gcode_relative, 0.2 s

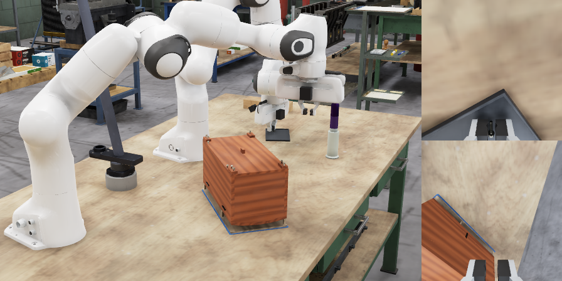R 545 215 267, 0 0 -100, 99 10 0, 11. L 202 748 20, 0 0 -100, 17 98 0, 7. Camera 1131 -1455 757, -46 83 -32, 88 48 -1

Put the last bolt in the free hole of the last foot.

T2 G91 G1 X0.0 Y-0.1 Z-1.8 A0.0 B0.0 C0.0 S8.4
